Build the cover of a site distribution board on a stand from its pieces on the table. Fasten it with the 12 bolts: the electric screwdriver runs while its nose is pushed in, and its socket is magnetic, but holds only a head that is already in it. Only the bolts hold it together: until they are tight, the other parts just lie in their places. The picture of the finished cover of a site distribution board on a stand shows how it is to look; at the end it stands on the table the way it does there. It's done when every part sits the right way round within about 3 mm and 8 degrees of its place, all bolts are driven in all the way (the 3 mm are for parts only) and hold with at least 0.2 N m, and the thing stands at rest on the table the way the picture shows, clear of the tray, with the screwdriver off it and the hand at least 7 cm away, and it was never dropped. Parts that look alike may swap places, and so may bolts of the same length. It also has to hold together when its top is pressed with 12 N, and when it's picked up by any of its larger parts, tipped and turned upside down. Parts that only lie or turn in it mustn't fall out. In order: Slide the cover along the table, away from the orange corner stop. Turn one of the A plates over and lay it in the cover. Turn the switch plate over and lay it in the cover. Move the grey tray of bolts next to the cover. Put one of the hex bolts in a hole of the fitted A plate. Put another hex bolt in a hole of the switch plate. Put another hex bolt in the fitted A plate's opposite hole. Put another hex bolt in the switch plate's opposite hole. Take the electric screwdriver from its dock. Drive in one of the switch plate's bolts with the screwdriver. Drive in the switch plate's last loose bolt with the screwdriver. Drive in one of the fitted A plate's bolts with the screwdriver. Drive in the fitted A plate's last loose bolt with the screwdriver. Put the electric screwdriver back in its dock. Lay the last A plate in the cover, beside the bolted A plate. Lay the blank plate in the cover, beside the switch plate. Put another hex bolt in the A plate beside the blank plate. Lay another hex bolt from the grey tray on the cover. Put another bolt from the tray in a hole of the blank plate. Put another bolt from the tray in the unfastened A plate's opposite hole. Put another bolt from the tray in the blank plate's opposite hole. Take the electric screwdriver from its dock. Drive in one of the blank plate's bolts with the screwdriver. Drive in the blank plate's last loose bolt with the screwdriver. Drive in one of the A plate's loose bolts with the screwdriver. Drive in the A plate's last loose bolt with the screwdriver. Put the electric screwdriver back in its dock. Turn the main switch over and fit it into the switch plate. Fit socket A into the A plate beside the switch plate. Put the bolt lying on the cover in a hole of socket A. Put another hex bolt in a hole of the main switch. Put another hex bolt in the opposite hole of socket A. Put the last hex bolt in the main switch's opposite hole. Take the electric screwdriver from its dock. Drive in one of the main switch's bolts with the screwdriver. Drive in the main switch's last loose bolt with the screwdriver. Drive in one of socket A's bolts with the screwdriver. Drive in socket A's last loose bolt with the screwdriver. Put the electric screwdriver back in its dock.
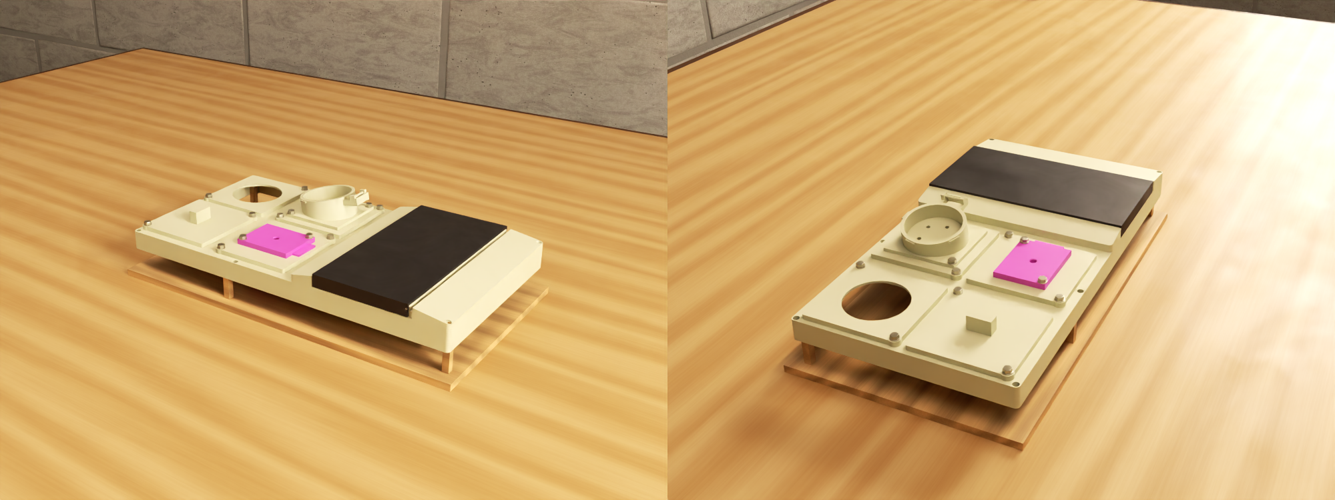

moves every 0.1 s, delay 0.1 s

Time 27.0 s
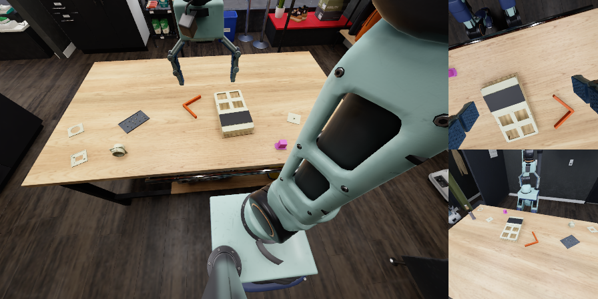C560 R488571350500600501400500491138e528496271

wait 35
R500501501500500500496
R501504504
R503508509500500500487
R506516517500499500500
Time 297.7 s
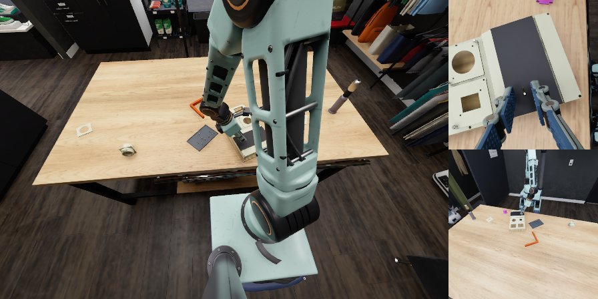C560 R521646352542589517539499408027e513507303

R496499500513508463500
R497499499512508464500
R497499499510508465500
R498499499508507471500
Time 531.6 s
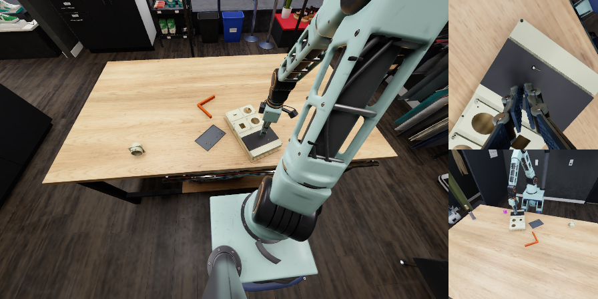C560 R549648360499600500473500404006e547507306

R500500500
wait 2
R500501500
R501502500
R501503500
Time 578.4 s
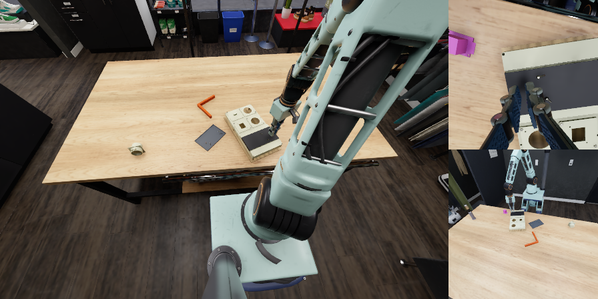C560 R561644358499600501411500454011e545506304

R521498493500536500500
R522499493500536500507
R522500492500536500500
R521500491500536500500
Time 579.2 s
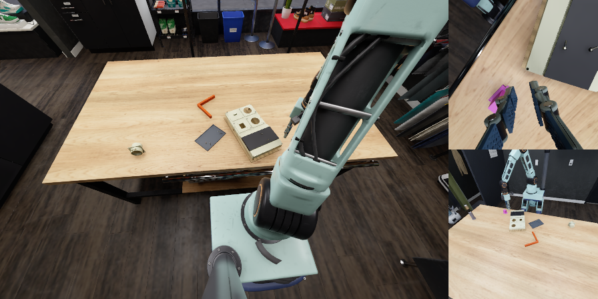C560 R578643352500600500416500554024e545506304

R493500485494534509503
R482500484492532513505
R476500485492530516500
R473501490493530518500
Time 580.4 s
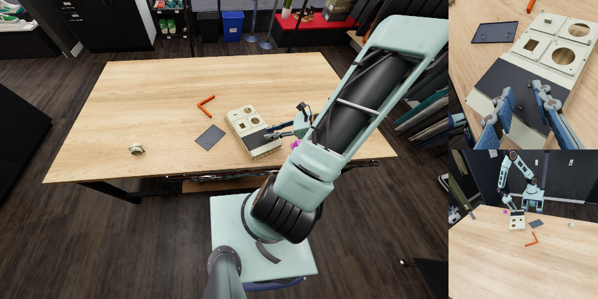C560 R554643357430565528538501592032e566518313

R494507507515508529500
R496506500514504526500
R497504497510502518500
R497502497506501510500
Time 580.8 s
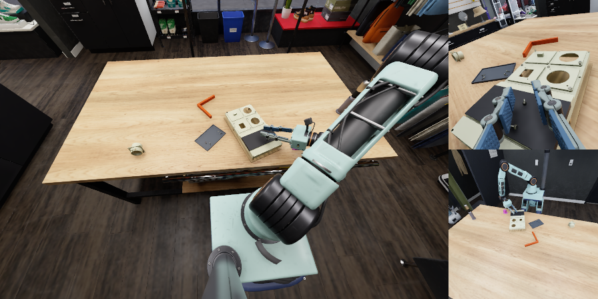C560 R552646360415527545547502588032e589540317

R498501498503500504500
R500501499
hold
hold
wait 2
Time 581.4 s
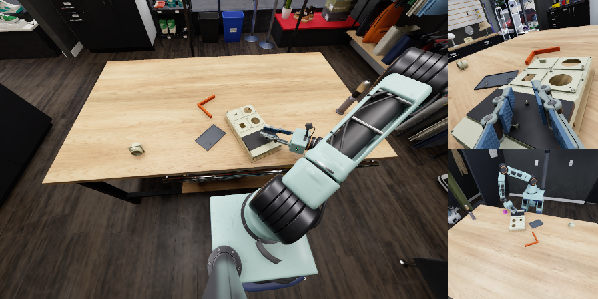C560 R551646359413520546547501588032e594547317

hold
R500500500500500500490
R500502500
R500504500500501500480
R500505500
R500505500
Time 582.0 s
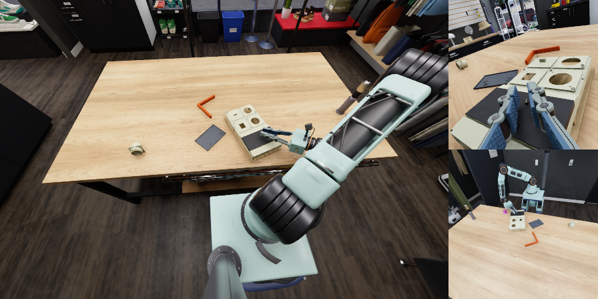C560 R551647359414520547548501588011e594547317

R500504500
R500503500
R500503500
R500503500
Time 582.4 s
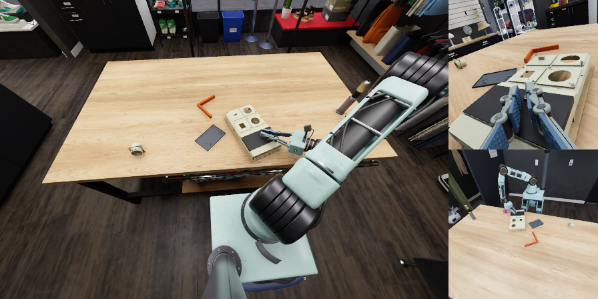C560 R551648359414520547548501588011e595549317

R500503500
R500503500
R500500500
hold
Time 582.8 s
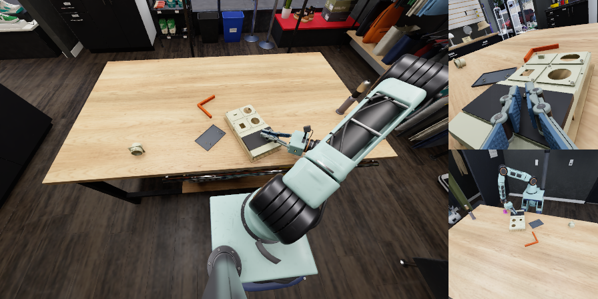C560 R551650359414519547548501588011e595550318

hold
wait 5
R501500500
hold
hold
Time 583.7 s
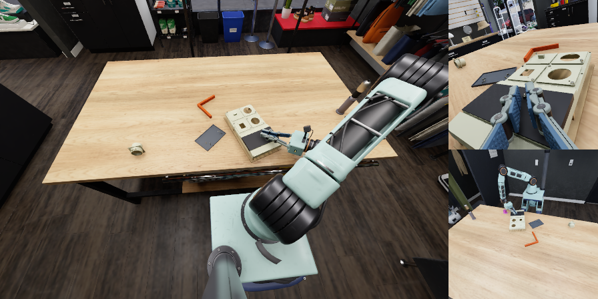C560 R551649359414520547548501588011e595550317

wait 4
R500500500500501500489
hold
hold
hold
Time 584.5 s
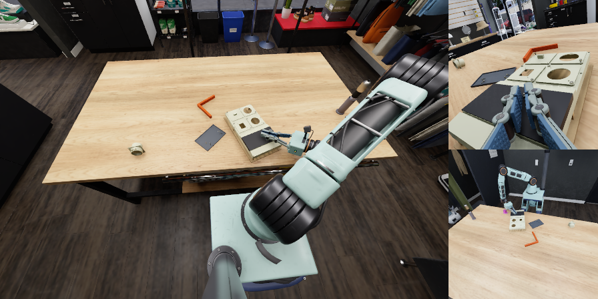C560 R552649359414520548549501587006e595550317

hold
hold
hold
hold
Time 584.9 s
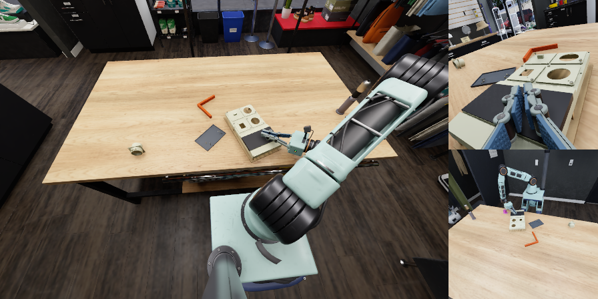C560 R552649359414520548549501587005e595550317

hold
hold
hold
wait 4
R500499500
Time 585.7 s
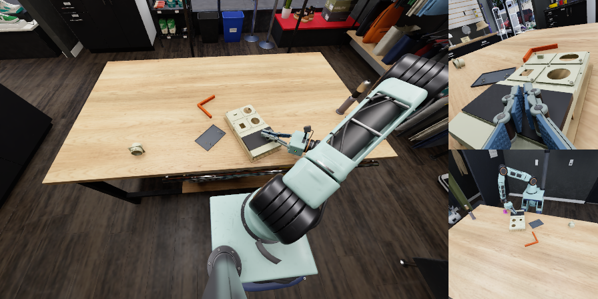C560 R552649359414520548549501587005e595550317

R500497500
R500494501500499499500
R497491505498499497500
R492489511496500493500
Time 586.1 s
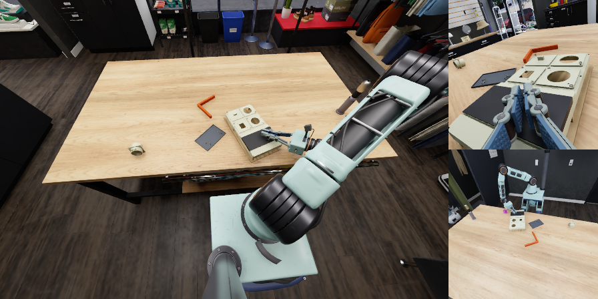C560 R552648359414521547548501588005e595548317

R485489520493500486500
R480493528489499480500
R477496535486498476500
R477498537486499474500
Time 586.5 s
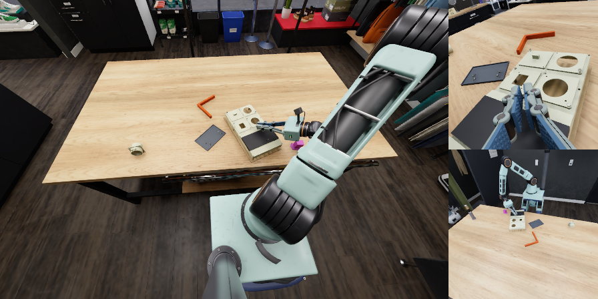C560 R545644369421546541547501588005e580532319

R477498537486499473500
R476498537486499473500
R477497538487500473500
R477496538487500474500
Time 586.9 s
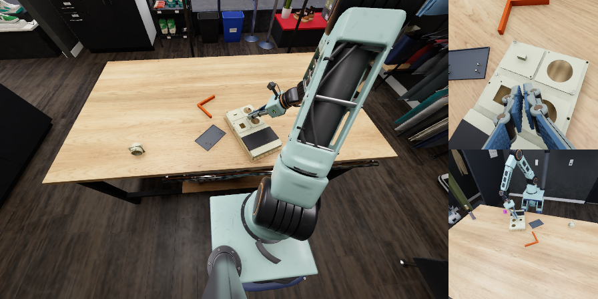C560 R535644385446580526546502589005e552517319

R477497537487499474500
R478498537487499474500
R480499534488499475500
R483501528490500478500
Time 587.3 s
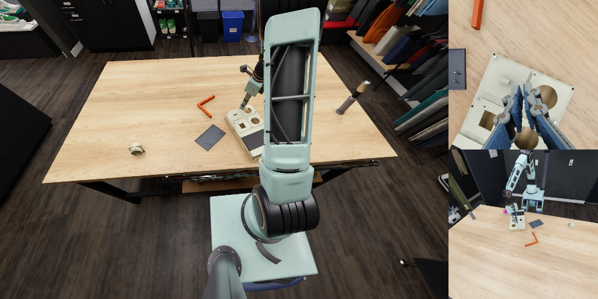C560 R525642401481598508545502589005e525520325

R490508517494500485500
R495512509497500491500
R499511503
R500507501
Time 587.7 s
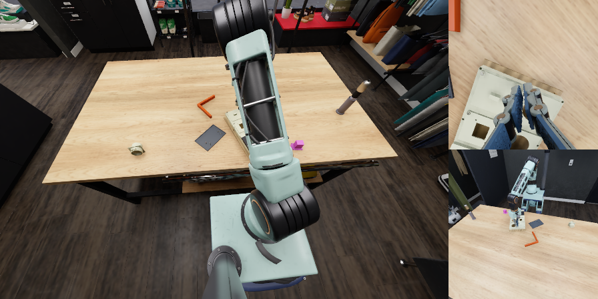C560 R521645408501600499545500589005e509531332

hold
hold
hold
hold
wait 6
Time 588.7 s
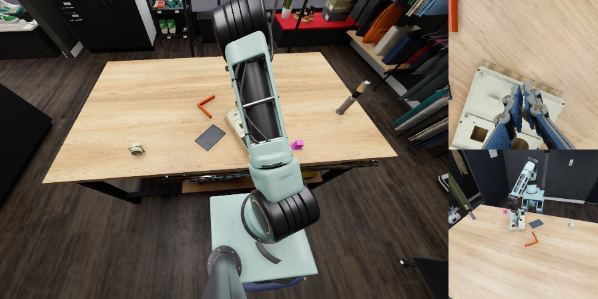C560 R521646408501600499545500589005e509532332

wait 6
R500502500
R500504500
R500504500
R501504500
R500504500
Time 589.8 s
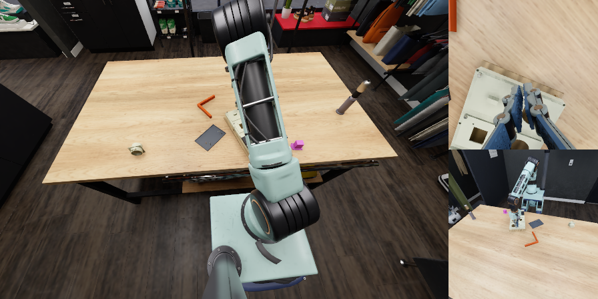C560 R521647408501600499545500589005e509533333

hold
R500502500
R500503499
R500500500
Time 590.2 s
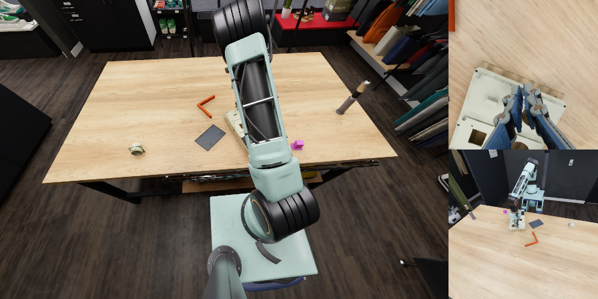C560 R521648408501600499545500589005e509533333

hold
hold
hold
hold
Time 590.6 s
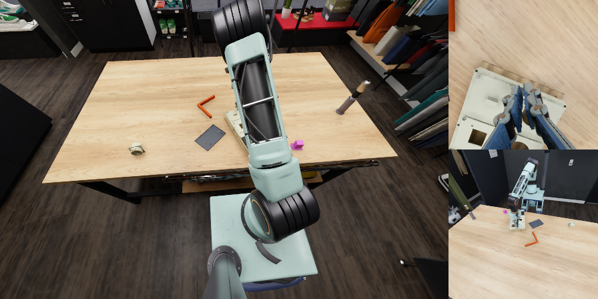C560 R521648408501600499545500589005e509533333

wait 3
R500501500
R500502500
R499502500
hold
R499503499
R500502499
hold
R501502499499500500500
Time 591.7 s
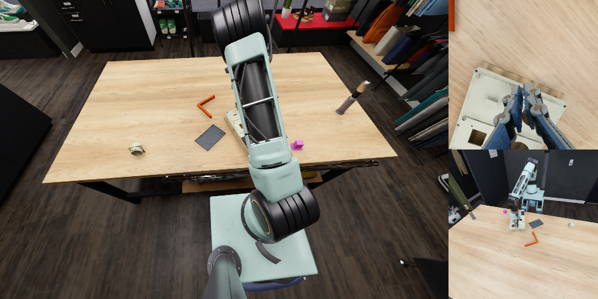C560 R521648408501600500545500589005e509533333

hold
hold
R501502500
hold
R500502501
